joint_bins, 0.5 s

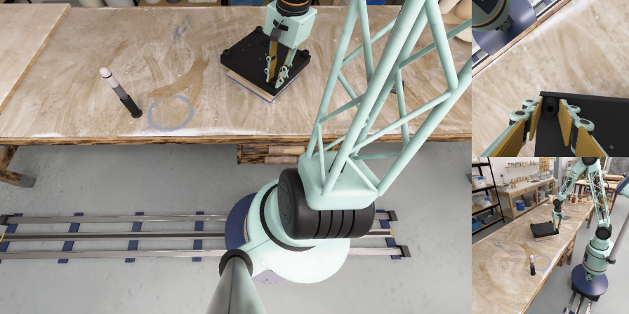R joints 24 19 134 0 26 -134, 491 -211 131, 0 0 -100, 94 33 0, 33. Torso joints 6. Base. Head -26 65. Camera 35 183 653, 38 -19 -91, -44 -90 0

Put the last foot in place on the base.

128 129 128 128 127 128 43 128 128 128 128 128 128
